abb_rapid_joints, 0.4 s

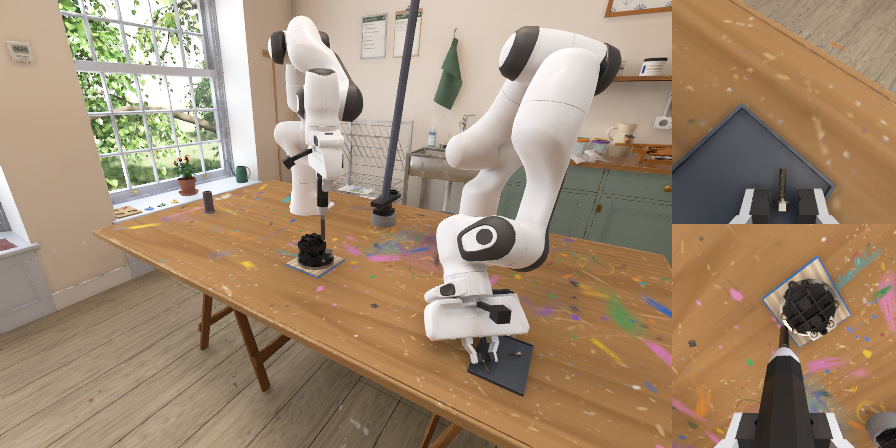R joints 15 4 31 125 -2 51 85, 443 22 1024, 0 0 -100, -62 -78 0, 30. L joints -42 34 27 132 -137 38 -32, 575 497 784, 54 45 -71, 64 -77 0, 16. Camera 1137 532 1252, -77 -52 -37, -56 83 0
T_ROB_R: MoveAbsJ [14.6,3.7,30.6,125.3,-2.2,51.2,84.9], vmax, fine, tool0;
T_ROB_R: g_MoveTo 29.8;
T_ROB_L: MoveAbsJ [-42.1,34.2,26.9,131.6,-137.2,38.0,-32.2], vmax, fine, tool0;
T_ROB_L: g_MoveTo 15.8;

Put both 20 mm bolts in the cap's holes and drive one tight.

T_ROB_R: MoveAbsJ [14.4,0.8,30.5,122.5,-0.2,56.5,83.4], vmax, fine, tool0;
T_ROB_R: g_MoveTo 0.0;
T_ROB_L: MoveAbsJ [-42.1,34.5,26.8,131.4,-137.5,38.1,-32.1], vmax, fine, tool0;
